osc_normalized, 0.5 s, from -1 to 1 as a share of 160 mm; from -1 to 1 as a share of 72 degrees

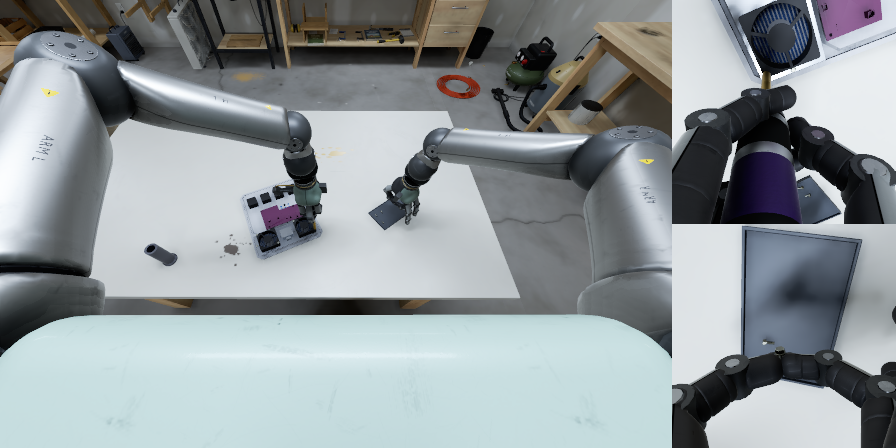R 595 -218 71, 16 8 -98, -67 -72 -17, 0, tips 0 -9 129, 23 78 145, 0 5 131, -23 78 145. L 524 74 143, 7 -3 -100, 100 -1 7, 24, tips 0 9 144, 23 -2 147, 0 -33 146, -23 10 140. Base. Head 0 60. Camera 122 -1 749, 50 0 -87, 0 -100 0

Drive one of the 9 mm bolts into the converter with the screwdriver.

[-0.141, 0.061, 0.027, 0.118, 0.088, -0.532, 1.00, 0.000, 0.000, 0.000, 0.000, 0.000, 0.000, 0.000, 0.000, 0.000, 0.000, 0.000, 0.000, 0.000, -0.002, 0.000, 0.000, 0.000, 0.000, 0.85, 0.000, 0.000, 0.000, 0.000, 0.000, 0.000, 0.000, 0.000, 0.000, 0.000, 0.000, 0.000, 0.000, 0.000, 0.000, 0.000, 0.000]
